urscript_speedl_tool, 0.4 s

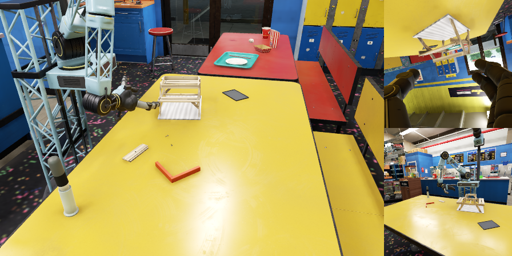R -224 538 1243, 48 27 83, -78 -29 55, 110, tips 0 -72 177, 30 62 178, 0 61 178, -30 124 157. Base. Camera 729, 0 49 87, 100 1 0

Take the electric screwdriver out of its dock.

speedl(in_tool([-0.003, -0.039, -0.212, 0.55, 0.09, 0.66]), a=5)
rq_move(122)
set_thumb([0.000, 0.027, 0.000])
set_index([0.000, -0.036, 0.000])
set_middle([0.000, -0.036, 0.000])
set_ring([0.000, 0.000, 0.000])
set_base([0.000, 0.000, 0.000])
